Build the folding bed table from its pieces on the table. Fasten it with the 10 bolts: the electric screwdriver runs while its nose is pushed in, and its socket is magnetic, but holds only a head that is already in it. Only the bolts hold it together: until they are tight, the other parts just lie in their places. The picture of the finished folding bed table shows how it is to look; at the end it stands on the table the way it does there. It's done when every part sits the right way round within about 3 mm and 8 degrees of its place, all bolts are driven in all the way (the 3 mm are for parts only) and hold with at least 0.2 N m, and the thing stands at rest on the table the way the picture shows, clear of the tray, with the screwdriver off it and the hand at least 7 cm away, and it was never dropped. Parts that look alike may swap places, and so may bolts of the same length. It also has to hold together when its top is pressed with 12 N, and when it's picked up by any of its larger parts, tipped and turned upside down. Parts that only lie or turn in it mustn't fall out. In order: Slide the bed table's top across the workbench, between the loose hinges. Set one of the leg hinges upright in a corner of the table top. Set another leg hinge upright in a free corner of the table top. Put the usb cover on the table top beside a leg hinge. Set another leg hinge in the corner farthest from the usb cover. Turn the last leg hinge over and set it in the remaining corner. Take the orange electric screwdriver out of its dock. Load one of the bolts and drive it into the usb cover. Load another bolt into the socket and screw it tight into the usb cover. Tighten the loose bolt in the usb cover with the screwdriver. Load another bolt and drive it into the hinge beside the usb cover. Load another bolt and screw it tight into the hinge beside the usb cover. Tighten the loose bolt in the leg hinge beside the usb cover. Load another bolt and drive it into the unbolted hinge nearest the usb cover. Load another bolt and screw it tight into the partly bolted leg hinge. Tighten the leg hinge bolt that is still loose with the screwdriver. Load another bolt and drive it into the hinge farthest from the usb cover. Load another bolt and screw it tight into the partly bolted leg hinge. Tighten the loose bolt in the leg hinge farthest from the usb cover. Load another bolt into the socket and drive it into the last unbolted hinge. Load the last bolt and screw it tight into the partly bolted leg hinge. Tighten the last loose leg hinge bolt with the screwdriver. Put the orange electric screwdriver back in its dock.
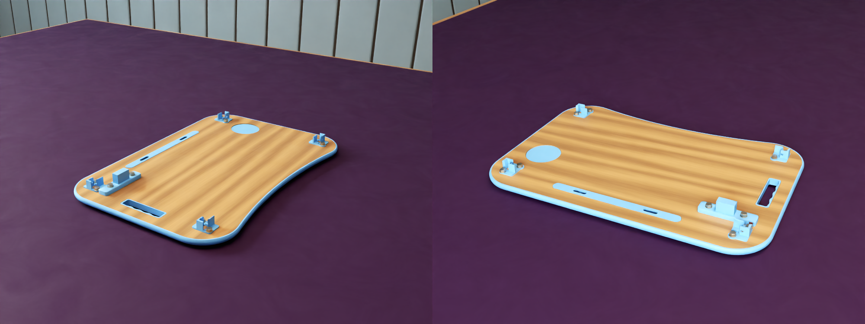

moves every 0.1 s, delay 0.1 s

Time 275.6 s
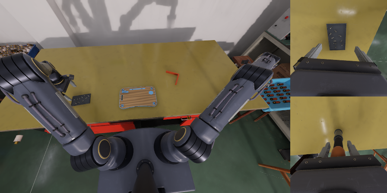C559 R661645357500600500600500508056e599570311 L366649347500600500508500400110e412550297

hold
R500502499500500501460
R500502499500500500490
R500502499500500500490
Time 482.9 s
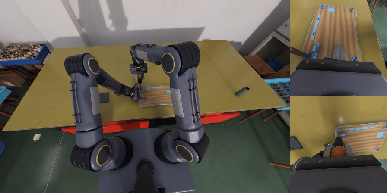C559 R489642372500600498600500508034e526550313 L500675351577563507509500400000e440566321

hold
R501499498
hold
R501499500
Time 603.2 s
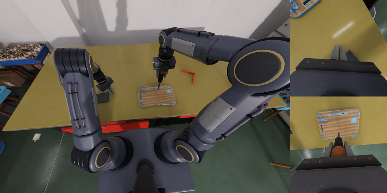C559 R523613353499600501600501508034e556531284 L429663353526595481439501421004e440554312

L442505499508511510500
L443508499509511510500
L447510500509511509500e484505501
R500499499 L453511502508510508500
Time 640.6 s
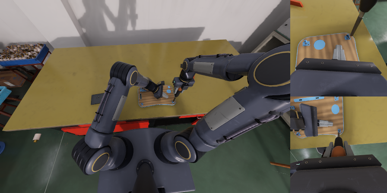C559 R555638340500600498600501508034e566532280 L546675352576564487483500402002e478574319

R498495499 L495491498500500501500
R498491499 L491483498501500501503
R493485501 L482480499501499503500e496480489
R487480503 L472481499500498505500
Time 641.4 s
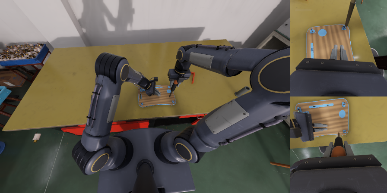C559 R541623346500600499600501508034e563531279 L522663352566574491486500401008e469557311

R458474515 L445495502501498509500
R464478512 L446498501501498509500
R473484508 L446500501501498509500
R483489505 L446501501501498509500e490494496
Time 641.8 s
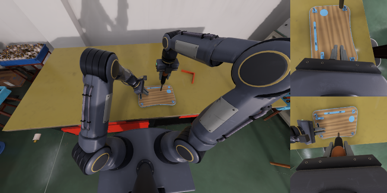C559 R525614352500600499600500508034e556531284 L499662353556582494490500401008e463552308

R491493502 L445501500501498509500
L445500499501498509500
L446501499500498509500
R500499499501500500500 L446502500500498510500
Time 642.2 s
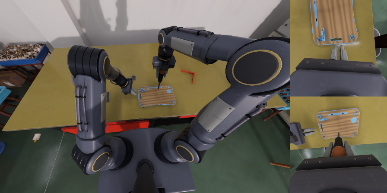C559 R523613353500600500600501508034e555531285 L474662353545589497493500400008e458549306

L447502500501498510500e495500501
L445501500501498509500
L445500499500498509500
L445499499500498509500
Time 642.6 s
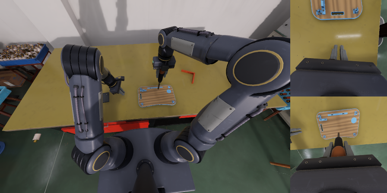C559 R523613353500600500600500508034e555531284 L450663353532595499496500400008e453549306

L445500499500498510500
L445502500500498510500
L445504500500498509500e491509510
L445505499500497509500
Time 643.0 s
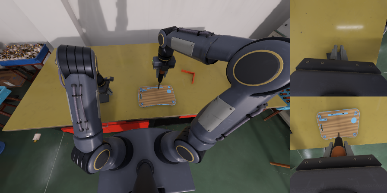C559 R523613353500600500600500508034e556531284 L426664354519598500499500400008e448551309

L447506499500498509500
L447508500500498509500
L452509500500498509500
L459508499500498508500
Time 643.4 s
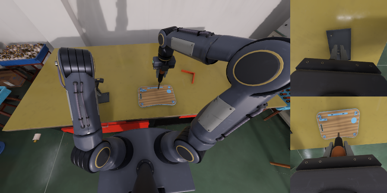C559 R523613353500600500600500508034e556531284 L403667354506600500502500400008e442556314

L470505499501499505500
L481503500501499503500
L490502499500499502500
hold
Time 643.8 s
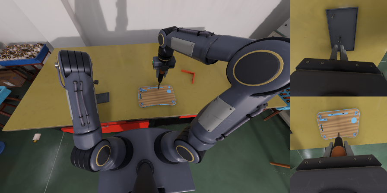C559 R523613353500600500600500508034e556531284 L394669354501600500504500400008e439559316

hold
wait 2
L500499500
hold
hold
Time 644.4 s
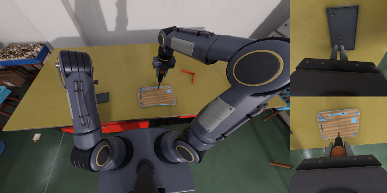C559 R523613353500600500600500508034e556531284 L393669354501600500504500400008e439559316

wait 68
L500499499500500500511
hold
hold
hold
hold
hold
L502503499
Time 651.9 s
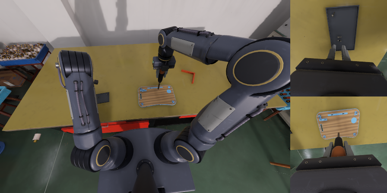C559 R523613353500600500600500508034e556531284 L393669354501600500504500400019e439559316

L504509499
L506514498e504509507
L505517498
L504515499
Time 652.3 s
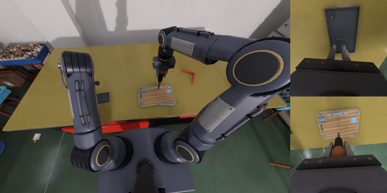C559 R523613353500600500600500508034e556531284 L395674354500600500504500400019e440562319

L502510499
L501505499
hold
hold
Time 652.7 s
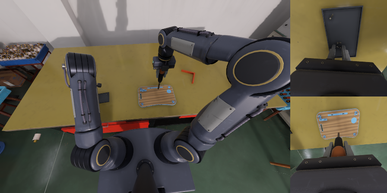C559 R523613353500600500600500508034e556531284 L396678354500600500504500400019e439564320

L501500499500500500491
hold
hold
hold
hold
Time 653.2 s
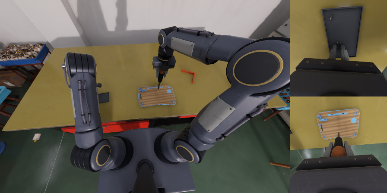C559 R523613353500600500600500508034e556531284 L396678354500600500504500400014e440564320

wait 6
L499498499
L497495499
L494495498
L493499498
L495502499
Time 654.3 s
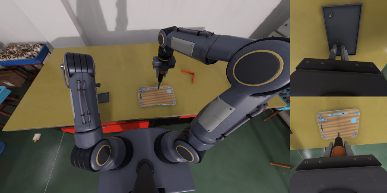C559 R523613353500600500600500508034e556531284 L394677353500600500504500400014e438563319

L498504499
hold
L500500499500500500514
L500500499500500500506
hold
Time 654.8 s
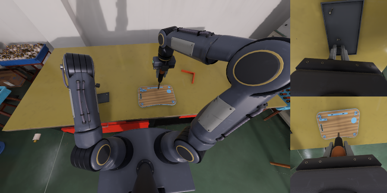C559 R523613353500600500600500508034e556531284 L393678353500600500504500400014e437564320

hold
hold
hold
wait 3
L500498500500501500503
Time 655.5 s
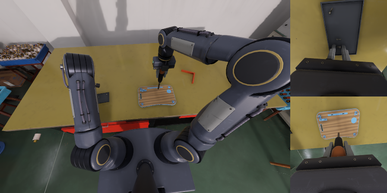C559 R523613353500600500600500508034e556531284 L393678353500600500504500400020e437564320

L501494500500502500497
L501490500500507500500
R501498498 L500489499500515500496
L500491500500524500506
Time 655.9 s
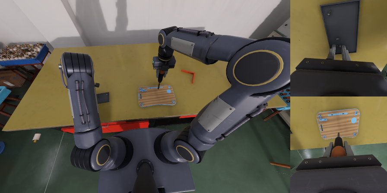C559 R523613352500600500600500508034e556531284 L393675353500600500492500400017e437562318

L500493501501530500507
L501495501501533500500
L501495500500534500500
L500495500500534500500
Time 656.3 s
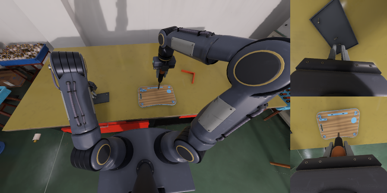C559 R523613352500600500600500508034e556531284 L393673354501600500446501416014e432558314

L500495501500534500500
L501496502500534500500e493498496
L501496502500534500500
L501495501500534500500
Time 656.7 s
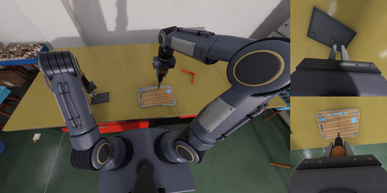C559 R523613352500600500600500508034e556531284 L394671355501600500411501454014e428557312

L500495501500533500503
L500496501500526500500
L500497500500519500500
L500498499500510500500
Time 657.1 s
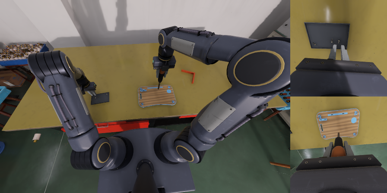C559 R523613352500600500600500508034e556531284 L394669356501600500400501493017e424555309

L501499499500504500495
hold
hold
hold
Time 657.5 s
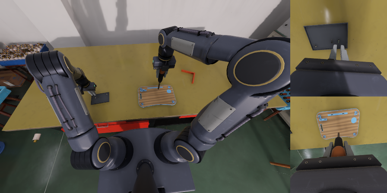C559 R523613352500600500600500508034e556531284 L394669356501600500400501496012e424555309

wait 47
L500502499500500500497
L501508499
L501514499500500500506
L502518499
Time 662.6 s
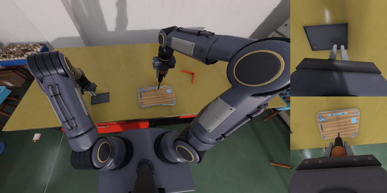C559 R523613352500600500600500508034e556531284 L394672356501600499400501496011e424557311

L502517500
L501511500
L500504499
L500502499
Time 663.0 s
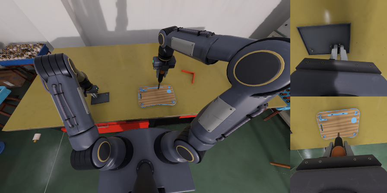C559 R523613352500600500600500508034e556531284 L394678356501600500400501496008e423560313

L500502499500500500503
L500502499500500500503
L499502499500499500496
hold
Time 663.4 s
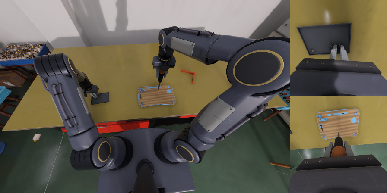C559 R523613353500600500600500508034e555531284 L394678356501600500400501496010e423560313

hold
L502502498500501500500
L502502496
L502502494
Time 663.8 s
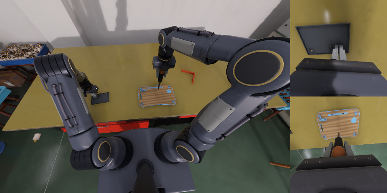C559 R523613353500600500600500508034e556531284 L394678356500600500400500496003e423560313

hold
L501502496500499500495
hold
hold
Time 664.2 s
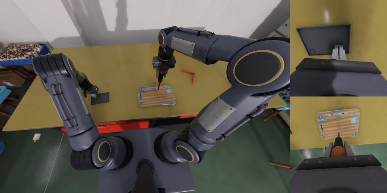C559 R523613352500600500600500508034e556531284 L394678355500600501400500496003e423559312

hold
hold
hold
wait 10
L500500497499500500509
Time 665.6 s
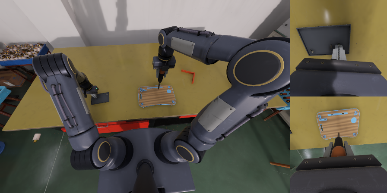C559 R523613352500600500600500508034e556531284 L394678355500600501400500496002e423559312

L500496497
L502490498500499500500
L507483499501496500500
L516481500500491500500
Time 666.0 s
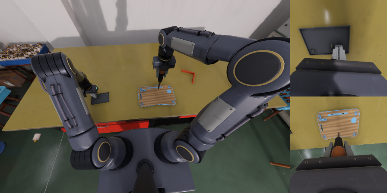C559 R523612352500600500600500508034e556531284 L395674354500600500400500493002e424557310

L527482499500485500500
L537486498500479500500e533488498
L546491498500473500509
L552495498498470499500
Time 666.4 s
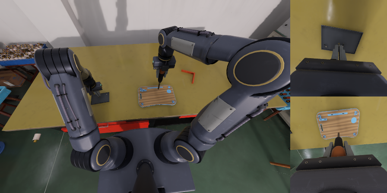C559 R523613352500600500600500508034e556531284 L411668354500600500407500462003e438551309

L555496497496470498500
L556495497494472495500
L557494496490475490500
L558494496487478485500
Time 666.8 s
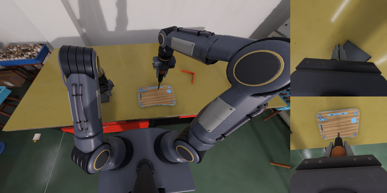C559 R523613352500600500600500508034e555531284 L435666353509599492431500428003e452551309

L558493495485481480500e501510510
L560493494484482476500
L559493496486484475500
L559492497488484474500
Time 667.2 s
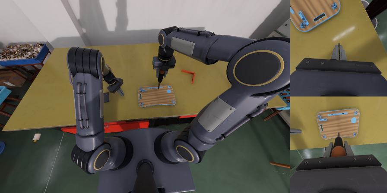C559 R523613352500600500600500508034e556531284 L461664351544587477454500411003e451555313

L561489498489483473500
L561488498491483472500e486512510
L561489499493483471500
L561489500495483471500
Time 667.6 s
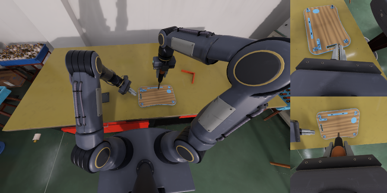C559 R523613352500600500600500508034e556531284 L488660350579558481478500403003e445560317

L558487501497483471500
L554487502498484472500e490524515
L550490503500485476500
L543493503501488481500
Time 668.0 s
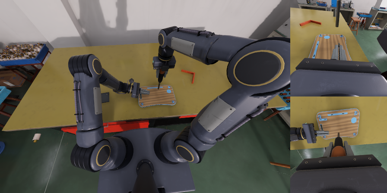C559 R523613352500600500600500508034e556531284 L513655351598522501501500400003e442570323

L533494503501492487500
L522496502501495493500
L514498501501498497500
L507499500
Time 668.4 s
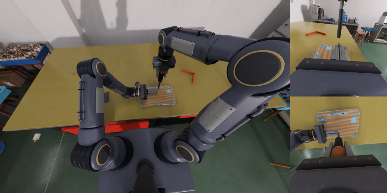C559 R523613352500600500600500508034e556531284 L524654352599509509509499400003e443576327

L502500500
L500500499
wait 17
R500499499
R500501499
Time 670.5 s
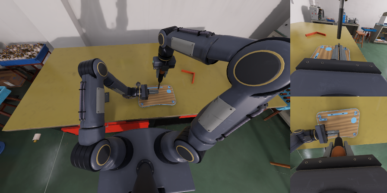C559 R523613352500600500600500508034e556531284 L524654352599509509509500400003e443576327

R500504498
R500506497
R501507497
R501507498 L500499499
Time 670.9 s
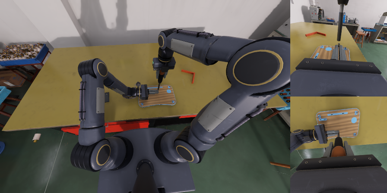C559 R523615352500600500600500508034e555531284 L524654352599509509509500400003e443576327

R500506499
R500505499
R500504498 L500498499
R500504498
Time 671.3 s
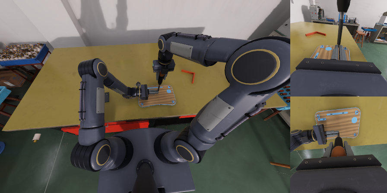C559 R524618352500600500600500508034e555531285 L524654352599510509509500400003e443576327

R500504499
hold
hold
R499499499
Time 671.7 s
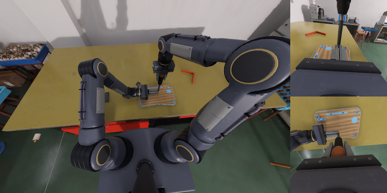C559 R524619352500600500600500508034e555532285 L524654352599510509509500400003e443576327

R499496499
R499495499
R499496499
hold
